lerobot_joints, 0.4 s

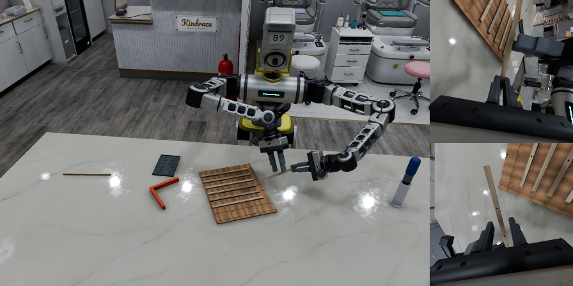R joints 105 18 -102 110 -111 61 -42, 453 49 125, 47 31 -83, -47 -71 -53, 32. L joints 99 52 -118 94 -17 62 -32, 409 115 100, -28 -83 -48, -48 -31 82, 8. Torso joints 289. Base. Camera 1492 -57 940, -82 -12 -57, -15 99 0
{"right_j1.pos": 105.0, "right_j2.pos": 18.4, "right_j3.pos": -102.4, "right_j4.pos": 109.8, "right_j5.pos": -110.7, "right_j6.pos": 61.2, "right_j7.pos": -42.5, "right_grip.pos": 29, "left_j1.pos": 98.9, "left_j2.pos": 51.6, "left_j3.pos": -118.2, "left_j4.pos": 93.6, "left_j5.pos": -17.4, "left_j6.pos": 62.0, "left_j7.pos": -31.5, "left_grip.pos": 7, "t1.pos": 288.5, "forward.pos": 0.0, "left.pos": 0.0, "turn_left.pos": 0.0}

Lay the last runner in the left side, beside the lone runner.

{"right_j1.pos": 104.1, "right_j2.pos": 17.4, "right_j3.pos": -102.8, "right_j4.pos": 108.5, "right_j5.pos": -111.7, "right_j6.pos": 60.9, "right_j7.pos": -42.0, "right_grip.pos": 0, "left_j1.pos": 98.9, "left_j2.pos": 51.7, "left_j3.pos": -118.1, "left_j4.pos": 93.6, "left_j5.pos": -17.4, "left_j6.pos": 62.0, "left_j7.pos": -31.5, "left_grip.pos": 0, "t1.pos": 288.5, "forward.pos": -0.1, "left.pos": 0.0, "turn_left.pos": 0.0}
